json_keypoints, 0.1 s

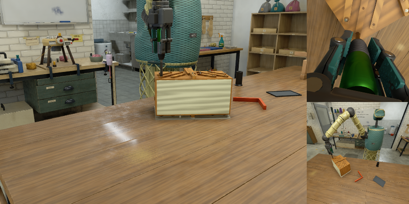R 690 -609 287, -1 3 -100, 99 16 0, 29. Base. Camera 1552 -1230 387, -79 54 -29, 56 83 -1
{"arm": {"points": [690.9, -612.4, 407.1, 665.5, -612.7, 287.3, 714.0, -605.0, 287.1]}, "base": [0.0, 0.0, 0.000]}

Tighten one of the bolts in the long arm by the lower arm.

{"arm": {"points": [690.6, -612.6, 401.8, 678.7, -610.3, 281.9, 699.5, -607.0, 281.8]}}
